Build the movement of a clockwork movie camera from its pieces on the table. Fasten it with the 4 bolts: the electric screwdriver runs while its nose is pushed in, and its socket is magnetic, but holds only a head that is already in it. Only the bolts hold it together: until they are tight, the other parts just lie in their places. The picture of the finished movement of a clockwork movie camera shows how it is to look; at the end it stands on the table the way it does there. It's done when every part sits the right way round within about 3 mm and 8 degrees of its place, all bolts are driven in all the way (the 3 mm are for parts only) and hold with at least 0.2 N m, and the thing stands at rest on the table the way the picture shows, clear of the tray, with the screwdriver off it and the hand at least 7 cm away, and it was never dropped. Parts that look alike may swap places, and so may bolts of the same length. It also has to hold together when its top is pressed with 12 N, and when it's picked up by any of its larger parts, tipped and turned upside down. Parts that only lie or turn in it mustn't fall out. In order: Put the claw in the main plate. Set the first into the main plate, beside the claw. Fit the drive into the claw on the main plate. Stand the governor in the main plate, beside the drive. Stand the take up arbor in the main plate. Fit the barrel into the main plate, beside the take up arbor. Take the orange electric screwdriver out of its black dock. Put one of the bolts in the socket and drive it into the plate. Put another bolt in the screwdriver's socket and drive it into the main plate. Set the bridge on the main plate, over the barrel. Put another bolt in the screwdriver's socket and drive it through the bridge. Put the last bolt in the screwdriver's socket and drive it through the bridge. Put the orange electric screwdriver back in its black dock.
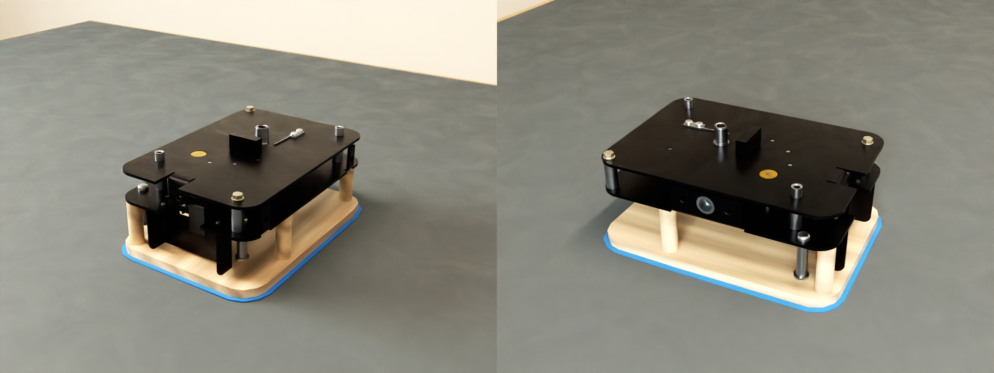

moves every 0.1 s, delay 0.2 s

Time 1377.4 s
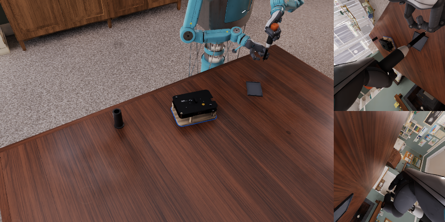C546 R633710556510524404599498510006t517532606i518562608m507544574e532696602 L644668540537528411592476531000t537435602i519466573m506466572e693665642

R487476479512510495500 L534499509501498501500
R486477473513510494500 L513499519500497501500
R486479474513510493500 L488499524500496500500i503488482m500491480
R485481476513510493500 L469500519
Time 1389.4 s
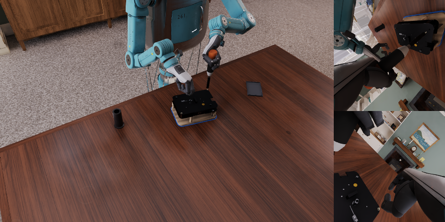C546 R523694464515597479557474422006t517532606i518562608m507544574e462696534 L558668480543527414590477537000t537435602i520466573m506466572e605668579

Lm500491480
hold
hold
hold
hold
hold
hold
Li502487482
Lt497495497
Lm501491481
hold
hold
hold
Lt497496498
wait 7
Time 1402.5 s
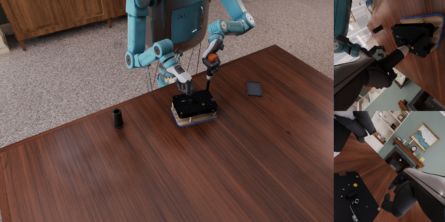C546 R523694464515597479557474422006t517532606i518562608m507544574e462696534 L558673480543527414590477537000t537435601i519466573m505466572e605671581

hold
hold
L501505500
hold
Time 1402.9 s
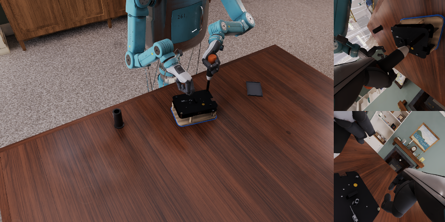C546 R523694464515597479557474422006t517532606i518562608m507544574e462696534 L558674480542528414590477537000t536435602i519466573m505466572e605671581

Lm501491480
hold
L500505500
hold
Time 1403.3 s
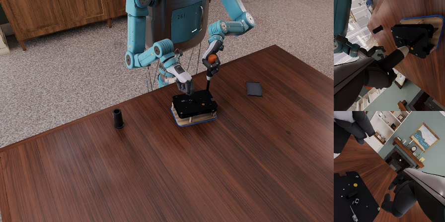C546 R523694464515597479557474422006t517532606i518562608m507544574e462696534 L558675480542528414590477537000t536435602i519466573m505466572e605671581

Lm502491480
L500505501
hold
hold
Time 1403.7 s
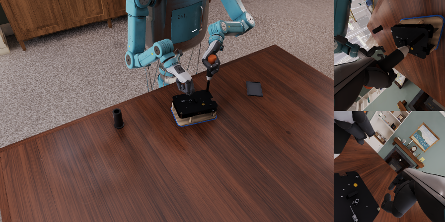C546 R523694464515597479557474422006t517532606i518562608m507544574e462696534 L558675480542528414590477537000t536435602i519466573m505466572e605671581

L500505500
L501506500i503488483
hold
hold
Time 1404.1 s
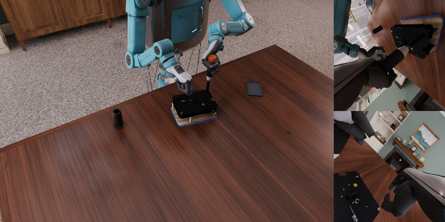C546 R523694464515597479557474422006t517532606i518562608m507544574e462696534 L558675480542528414590477537000t536435602i519466573m506466572e605671581

hold
hold
L500505501
Lt498495497
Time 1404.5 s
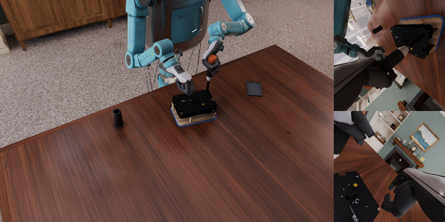C546 R523694464515597479557474422006t517532606i518562608m507544574e462696534 L558675480542528414590477537000t536435602i519466573m506466572e605671581

L500505500m501491481
L500506500
hold
hold
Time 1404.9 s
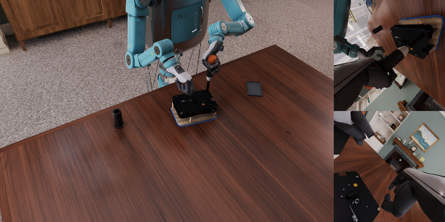C546 R523694464515597479557474422006t517532606i518562608m507544574e462696534 L558675480542528414590477537000t537435602i519466573m506466572e605671581

hold
hold
hold
L500505501500500500500
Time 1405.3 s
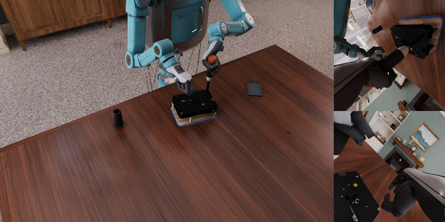C546 R523694464515597479557474422006t517532606i518562608m507544574e462696534 L558676480543528414590477537000t537435601i519466573m506467572e605671581

hold
hold
hold
hold
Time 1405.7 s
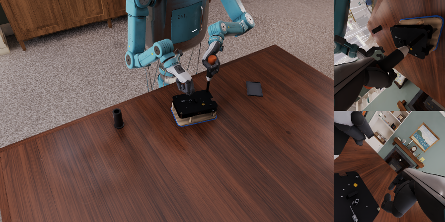C546 R523694464515597479557474422006t517532606i518562608m507544574e462696534 L558676480543528414590477537000t537435601i519466573m506466572e605671581

hold
L500502500
L500499501t497494497
L500496501
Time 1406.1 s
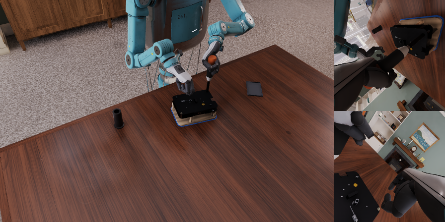C546 R523694464515597479557474422006t517532606i518562608m507544574e462696534 L558675480543528414590477537000t537435601i519466573m506466572e605671581

L500494500
L499489500
L499482500
L500484500
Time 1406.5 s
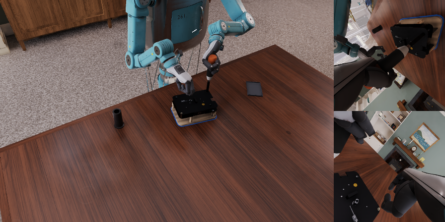C546 R523694464515597479557474422006t517532606i518562608m507544574e462696534 L558673480543527414590477537000t537435602i519466573m506466572e605670580

L501487500
L501492500
hold
hold
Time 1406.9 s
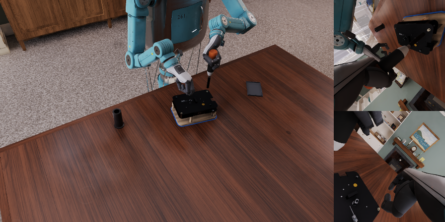C546 R523694464515597479557474422006t517532606i518562608m507544574e462696534 L558667480543527414590477537000t537435602i519466573m506466572e606667578

hold
hold
hold
hold
hold
Lt497495497
hold
hold
hold
Lm500491480
hold
hold
hold
hold
hold
hold
hold
hold
Lm501491481
hold
hold
hold
hold
hold
Li503488482
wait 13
Li502487482
hold
Lt496495498
hold
Lm501491480
hold
hold
hold
hold
hold
hold
hold
hold
Lt497494496
Li503488482
hold
hold
hold
hold
hold
Lm502491481
Lt498495497
hold
hold
hold
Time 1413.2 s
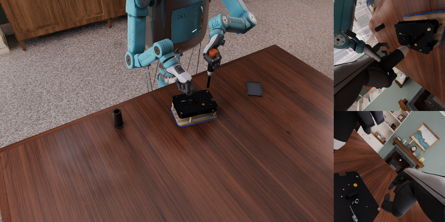C546 R523694464515597479557474422006t517532606i518562608m507544574e462696534 L558667480543527414590477537000t537435602i520466573m506466572e606667578

hold
Lm501491480
hold
hold
hold
hold
Lm500491480
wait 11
Lm501491481
hold
hold
hold
hold
hold
Lt497496498
L497499503501502500500
L492498507501505500500i502487483
L488496511500508500500
L485496514500510500500
L486496512501510500500
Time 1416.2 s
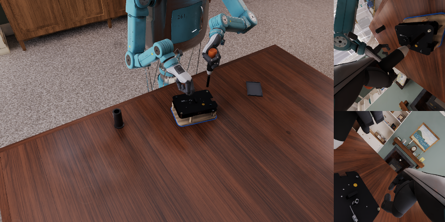C546 R523694464515597479557474422006t517532606i518562608m507544574e462696534 L556667482539527412591476533000t537435602i519466573m505466572e608667579

L490497508501507500500t497495498
L494498504501504501500
L498499502501502501500
hold
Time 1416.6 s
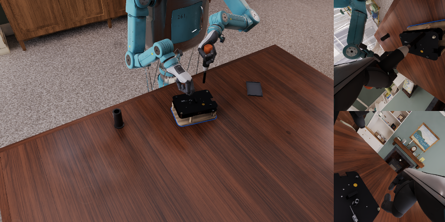C546 R523694464515597479557474422006t517532606i518562608m507544574e462696534 L550666486528527408595476521000t537435602i519466573m505466572e610665580

hold
Lt496495497
L500500500
hold
B499497500
Lt497495497 B496489500
Li503488482 B493480500
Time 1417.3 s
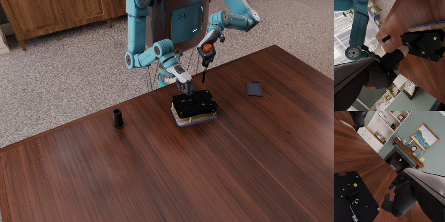C546 R523694464515597479557474422006t517532606i518562608m507544574e462696534 L550665486527528408595477520000t536435602i519466573m505466572e610665580

B491471501
B488463501
B486456501
Lt497494497 B484450501
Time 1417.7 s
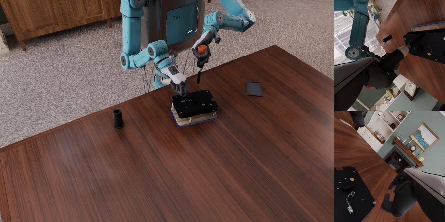C546 R513694461515597479557474422006t517532606i518562608m507544574e450696530 L540665483527528408595477520000t536435602i519466573m505466572e598665576

B482445501
B481441501
B480439501
Lt497494496 B480437501
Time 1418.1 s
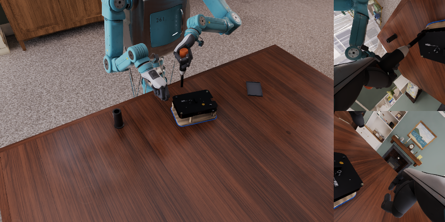C546 R490694453515597479557474422006t517532606i518562608m507544574e425696521 L517666475527528408595477521000t536435602i519466573m505466572e573665568

B480437501
B480438501
Lt498494496 B480441501
B482444501
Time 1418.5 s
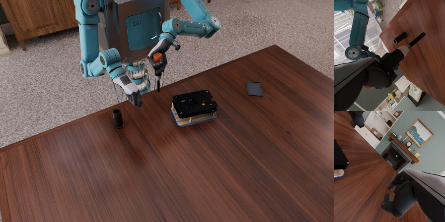C546 R462694443516597479558474422006t517532606i518562608m507544574e397696512 L489666466527528408595476521000t536435602i519466573m505466572e545665559

B484449501
B485455501
B487462500
Lt497495497 B490469500
